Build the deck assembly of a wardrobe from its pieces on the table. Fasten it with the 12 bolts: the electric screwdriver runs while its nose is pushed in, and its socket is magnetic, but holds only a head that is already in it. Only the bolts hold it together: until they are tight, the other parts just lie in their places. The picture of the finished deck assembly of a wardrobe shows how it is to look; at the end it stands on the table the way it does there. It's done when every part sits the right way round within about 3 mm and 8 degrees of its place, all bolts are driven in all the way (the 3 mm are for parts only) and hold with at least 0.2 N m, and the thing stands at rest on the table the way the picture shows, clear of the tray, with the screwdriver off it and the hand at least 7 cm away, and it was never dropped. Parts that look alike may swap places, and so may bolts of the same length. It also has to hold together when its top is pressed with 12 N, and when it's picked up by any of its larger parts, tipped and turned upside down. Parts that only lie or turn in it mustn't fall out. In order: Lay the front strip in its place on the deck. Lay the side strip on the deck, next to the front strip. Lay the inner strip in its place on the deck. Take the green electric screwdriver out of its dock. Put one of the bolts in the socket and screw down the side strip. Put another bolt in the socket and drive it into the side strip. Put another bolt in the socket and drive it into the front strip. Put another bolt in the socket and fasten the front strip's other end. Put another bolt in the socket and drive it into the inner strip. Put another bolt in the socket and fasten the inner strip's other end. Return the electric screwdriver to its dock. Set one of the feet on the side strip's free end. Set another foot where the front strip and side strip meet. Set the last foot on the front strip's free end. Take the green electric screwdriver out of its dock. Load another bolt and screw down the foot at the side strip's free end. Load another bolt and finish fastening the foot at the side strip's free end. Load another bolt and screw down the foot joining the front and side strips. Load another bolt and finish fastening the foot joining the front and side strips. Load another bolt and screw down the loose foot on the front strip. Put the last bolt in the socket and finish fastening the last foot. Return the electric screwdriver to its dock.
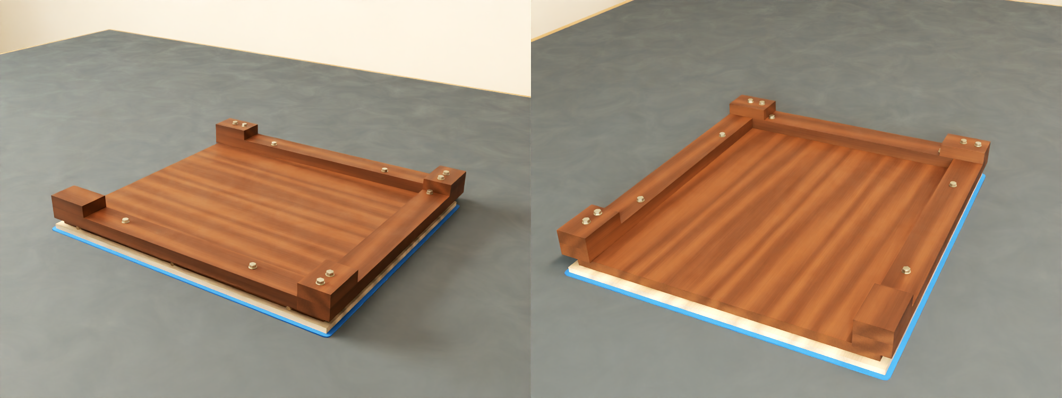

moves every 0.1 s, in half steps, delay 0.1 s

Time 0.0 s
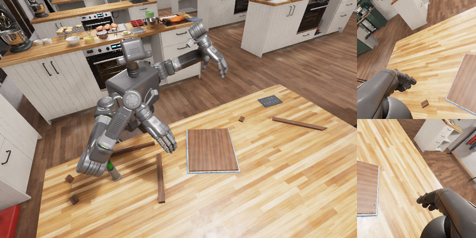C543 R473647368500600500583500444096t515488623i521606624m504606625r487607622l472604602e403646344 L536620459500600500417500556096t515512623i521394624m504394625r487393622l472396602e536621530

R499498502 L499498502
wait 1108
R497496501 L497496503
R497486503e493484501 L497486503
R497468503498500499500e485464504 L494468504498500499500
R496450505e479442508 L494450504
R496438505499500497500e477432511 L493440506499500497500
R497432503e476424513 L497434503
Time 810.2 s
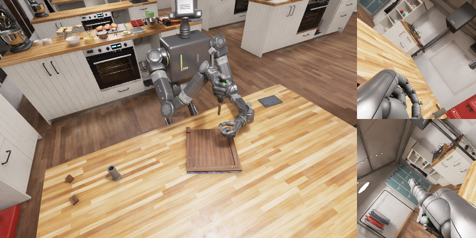C543 R549600393577496437437495423000t566595580i522540571m505538570r489536568l472541573e477663439 L539674406400494498498500600000t518459605i519447607m507455562r490457556l478458551e578684509

L480486486496504518500t502495497
L486490492499502513500
L495492496
L498496499498500504500
hold
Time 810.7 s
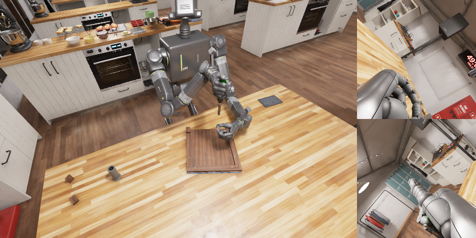C543 R549600393577496437437495423000t566595580i522540571m505538570r489536568l472541573e477663439 L535671403402482500500501600000t519459605i519447607m507455562r490457556l478458551e571683504

hold
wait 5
Lt500494497
hold
hold
hold
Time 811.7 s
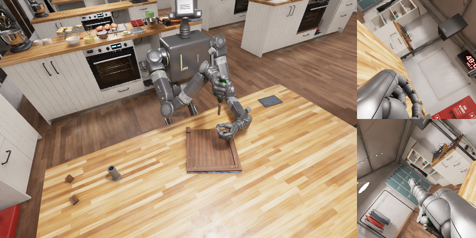C543 R549600393577496437437495423000t566595580i522540571m505538570r489536568l472541573e477663439 L535671403402481500500502600000t519459605i519447607m507455562r490457556l478458551e571683503

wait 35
R500500504501502503500
R499504506501506503500
R497514503499516502500
R492528498499526502500
R490540493499534502500
R486546492502538501500
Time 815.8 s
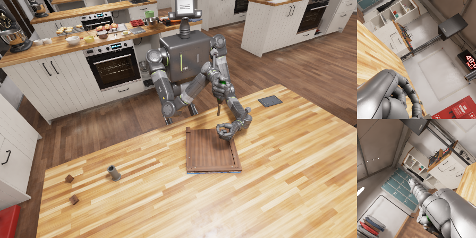C543 R548603393571497430430494429000t566595580i522540571m505538570r489536568l472541573e478664440 L535671403402481500500502600000t519459606i519447607m507455562r490457556l478458551e571683503

R484546491502540501500
R484548491500538500500
R488548492500532500500e514508513
R492546494500524500500
R495538497502516501500
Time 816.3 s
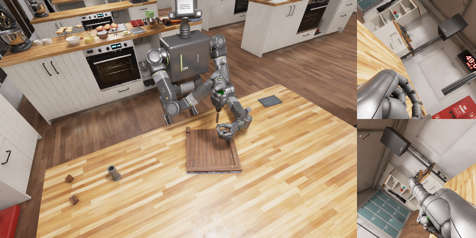C543 R544615389547496412412494453000t566595580i522540571m505538570r489535568l472541573e483667445 L536671403402481500500502600000t519459606i519447607m507455562r490457556l478458551e571683503

R497528501
R499516502
R499506502
hold
hold
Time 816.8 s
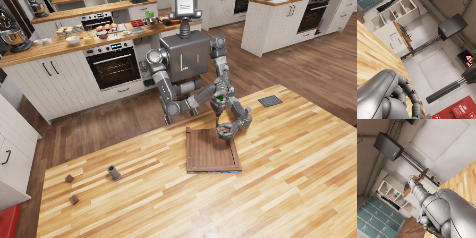C543 R543622389541497409409494459000t566595580i522540571m505538570r489535568l472541573e483669446 L535671403402481500500502600000t519459606i519447607m507455562r490457556l478458551e571683503

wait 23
Lt500495497
hold
hold
hold
hold
hold
hold
hold
hold
hold
hold
hold
hold
hold
hold
hold
hold
hold
hold
hold
hold
hold
hold
Lt499495497
hold
R499498502
R502502501
R504506502
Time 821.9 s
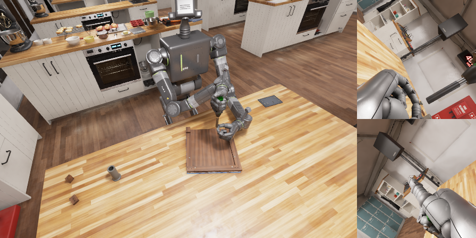C543 R543622389541497409409494459000t566595580i522540571m505538570r489535568l472541573e483669446 L535671403402481500500502600000t518459605i519447607m507455562r490457556l478458551e571683503

R504506502
hold
hold
R497500503
hold
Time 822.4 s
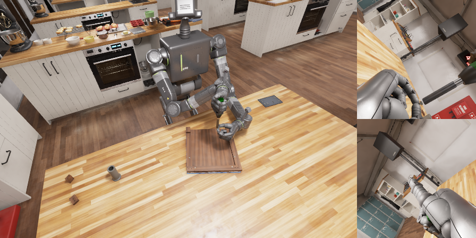C543 R544624389541497409409494459000t566595580i522540571m505538570r489535568l472541573e483669447 L535671403402481500500502600000t518459605i519447607m507455562r490457556l478458551e571683503

R497502501
R499502502
R499504502
R499502502
R499502502 Lt501494497
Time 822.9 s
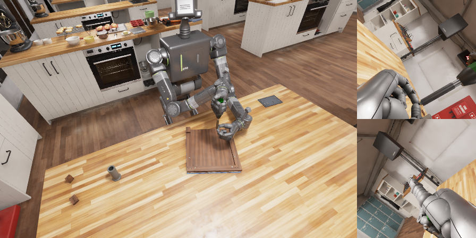C543 R544625389541497409409494459000t566595580i522540571m505538570r489535568l472541573e482670447 L536671403402481500500502600000t517459605i519447607m507455562r490457556l478458551e571683503

hold
hold
hold
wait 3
Lt502494497
hold
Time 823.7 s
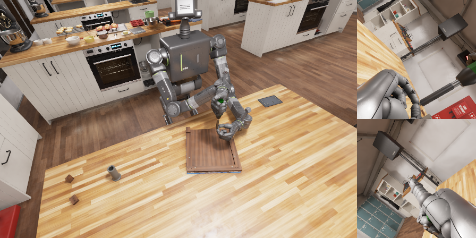C543 R544625389541497409409494459000t566595580i522539571m505538570r489535568l472541573e482670447 L535671403402481500500502600000t517459605i519447607m507455562r490457556l478458551e571683504

hold
hold
hold
hold
hold
Lt502494497
hold
hold
hold
hold
hold
hold
Lt502494497
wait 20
Lt503494497
hold
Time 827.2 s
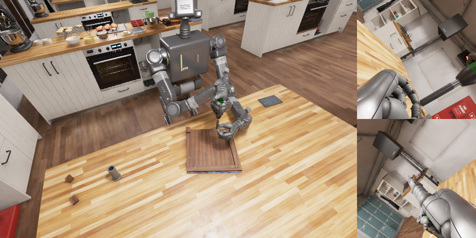C543 R544625389541497409409494459000t566595580i522539571m505538570r489535568l472541573e482670447 L535671403402481500500502600000t517459606i519447607m507455562r490457556l478458551e571683503

hold
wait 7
R499496502
R499494502
R498490504
R498488504
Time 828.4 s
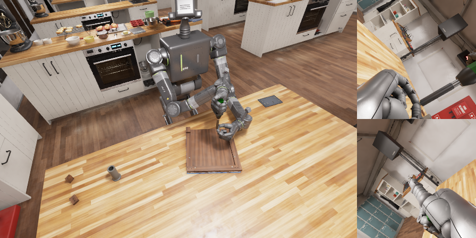C543 R544625388541497409409494459000t566595580i522539571m505538570r489535568l472541573e483670447 L536671403402481500500502600000t518459606i519447607m507455562r490457556l478458551e571683503

R498486504
R499488502
R499490502
hold
hold
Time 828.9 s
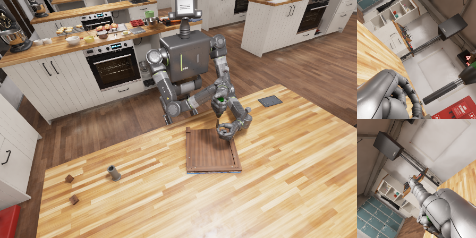C543 R544623389541497409409494459000t566595580i522539571m505538570r489535568l472541573e483669447 L535671403402481500500502600000t519460606i519447607m507455562r490457556l478458551e571683503

hold
hold
hold
hold
hold
hold
hold
hold
hold
hold
Lt500494497
hold
hold
hold
hold
hold
hold
hold
hold
hold
hold
hold
hold
hold
Lt500494496
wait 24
R499498502
R499500502
R499502502
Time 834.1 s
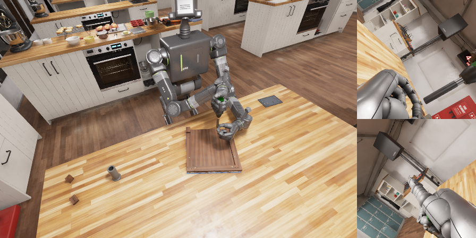C543 R544623389541497409409494459000t566595580i522539571m505538570r489535568l472541573e483669447 L535671403402481500500502600000t519460606i519447607m507455562r490457556l478458551e571683503

R498502504
R497502503
R497502503e495498496 Li501505497
R499502502
R499502502 Lt499494496
